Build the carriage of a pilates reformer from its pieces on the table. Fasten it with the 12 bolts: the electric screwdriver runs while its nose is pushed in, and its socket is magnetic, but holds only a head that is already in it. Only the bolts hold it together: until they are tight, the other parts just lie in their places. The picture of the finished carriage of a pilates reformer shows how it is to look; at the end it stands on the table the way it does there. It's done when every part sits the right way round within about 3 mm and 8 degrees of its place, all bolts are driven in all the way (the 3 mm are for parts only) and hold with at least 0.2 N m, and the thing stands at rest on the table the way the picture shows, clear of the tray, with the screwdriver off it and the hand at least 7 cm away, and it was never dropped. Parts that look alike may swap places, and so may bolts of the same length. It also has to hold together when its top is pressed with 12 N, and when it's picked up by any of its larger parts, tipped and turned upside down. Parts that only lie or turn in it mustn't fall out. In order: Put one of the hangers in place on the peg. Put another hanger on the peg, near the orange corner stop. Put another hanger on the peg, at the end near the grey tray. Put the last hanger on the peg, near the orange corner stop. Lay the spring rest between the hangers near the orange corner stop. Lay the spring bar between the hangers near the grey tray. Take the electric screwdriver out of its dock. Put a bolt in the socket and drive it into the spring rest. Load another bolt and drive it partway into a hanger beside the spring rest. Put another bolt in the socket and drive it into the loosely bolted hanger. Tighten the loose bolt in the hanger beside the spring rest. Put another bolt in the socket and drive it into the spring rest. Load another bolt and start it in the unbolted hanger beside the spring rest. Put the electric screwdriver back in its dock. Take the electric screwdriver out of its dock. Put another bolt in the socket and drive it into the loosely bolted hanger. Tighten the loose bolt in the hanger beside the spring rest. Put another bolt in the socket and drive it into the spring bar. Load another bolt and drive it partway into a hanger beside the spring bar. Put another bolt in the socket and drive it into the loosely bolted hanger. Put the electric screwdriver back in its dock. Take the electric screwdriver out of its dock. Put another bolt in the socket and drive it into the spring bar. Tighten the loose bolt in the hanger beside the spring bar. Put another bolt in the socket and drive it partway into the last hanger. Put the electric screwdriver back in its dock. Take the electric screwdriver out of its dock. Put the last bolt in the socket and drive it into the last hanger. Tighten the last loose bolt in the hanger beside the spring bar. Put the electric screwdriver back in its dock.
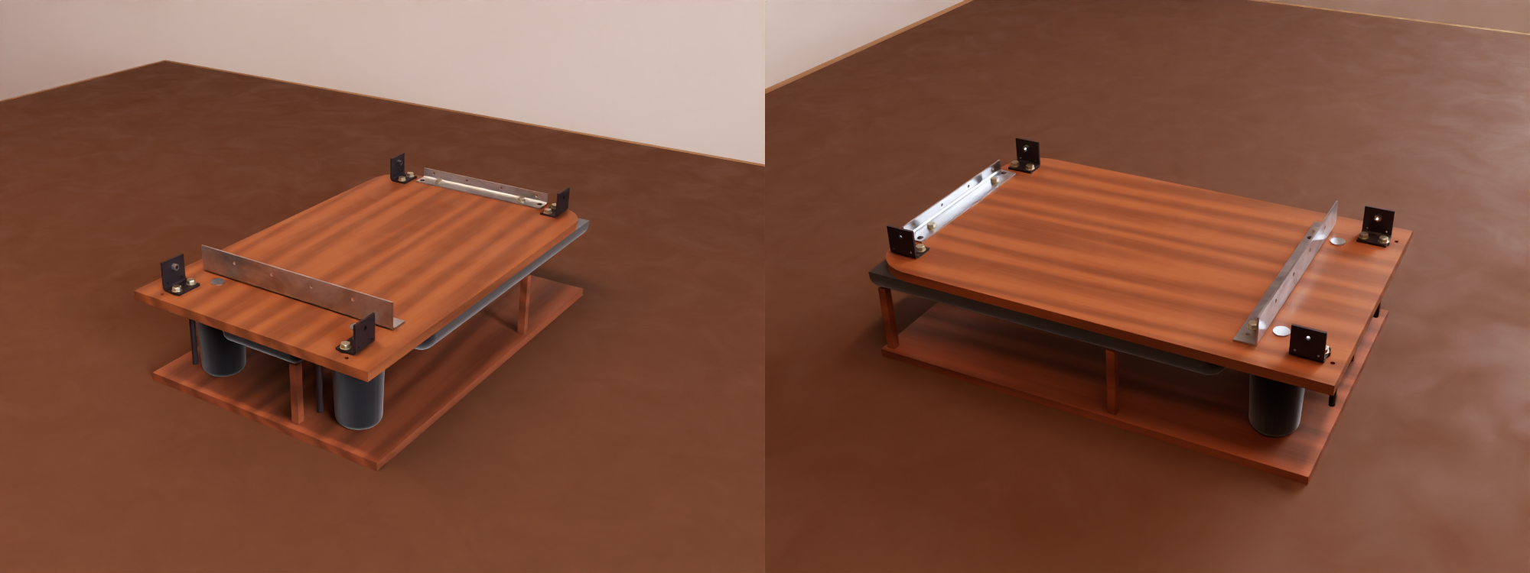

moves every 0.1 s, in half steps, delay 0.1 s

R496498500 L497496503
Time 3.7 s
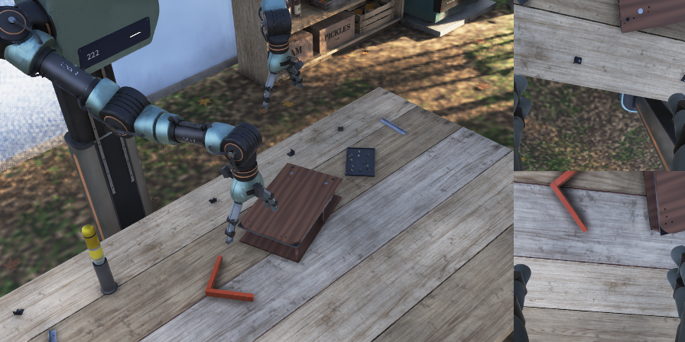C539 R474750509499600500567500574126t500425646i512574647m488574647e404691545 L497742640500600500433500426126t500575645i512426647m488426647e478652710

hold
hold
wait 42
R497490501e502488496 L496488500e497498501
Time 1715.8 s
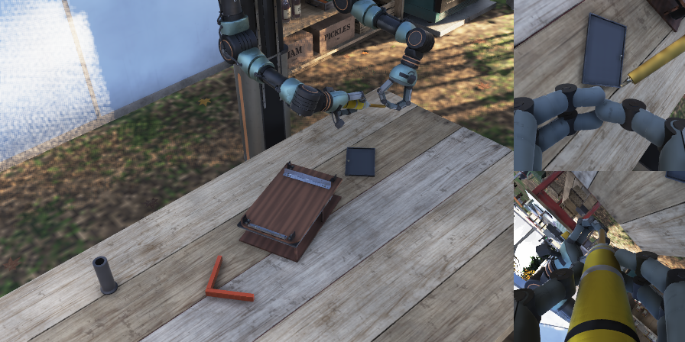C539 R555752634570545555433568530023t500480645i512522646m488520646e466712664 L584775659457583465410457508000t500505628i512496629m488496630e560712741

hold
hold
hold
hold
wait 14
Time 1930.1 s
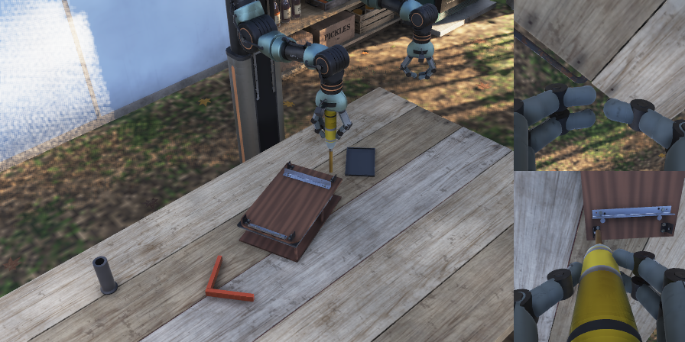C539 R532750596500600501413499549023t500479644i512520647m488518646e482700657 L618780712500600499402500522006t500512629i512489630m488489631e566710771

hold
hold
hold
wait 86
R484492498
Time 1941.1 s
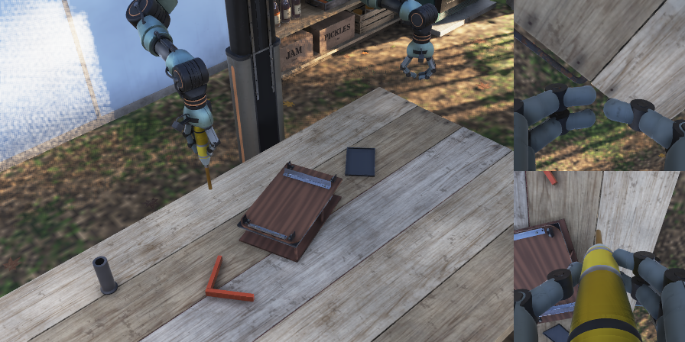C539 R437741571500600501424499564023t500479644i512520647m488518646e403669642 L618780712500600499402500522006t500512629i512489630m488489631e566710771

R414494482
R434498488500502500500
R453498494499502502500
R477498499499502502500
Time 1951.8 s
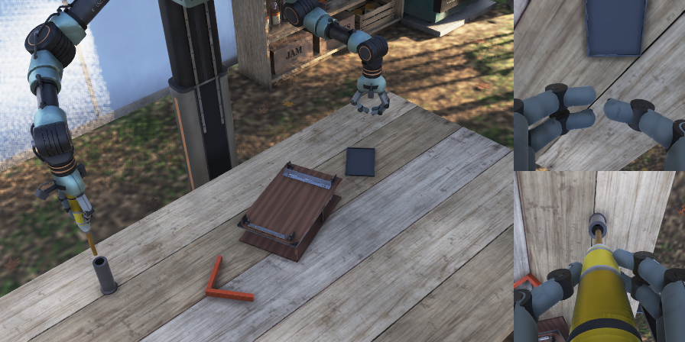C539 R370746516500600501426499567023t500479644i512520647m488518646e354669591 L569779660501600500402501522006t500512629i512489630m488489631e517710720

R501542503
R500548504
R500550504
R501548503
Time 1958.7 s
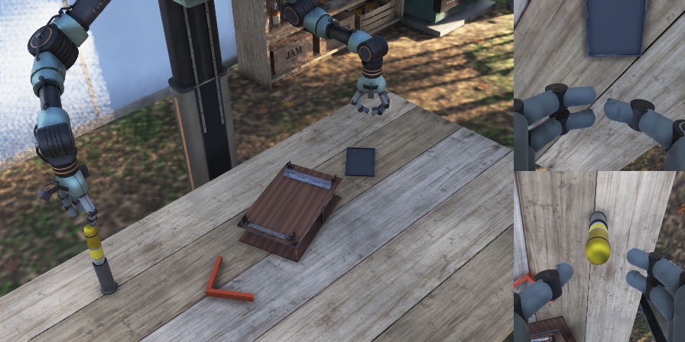C539 R371745516500600502426499567049t500467645i512533646m488533646e354668591 L569779660501600500402501522006t500512629i512489630m488489631e517710720

done
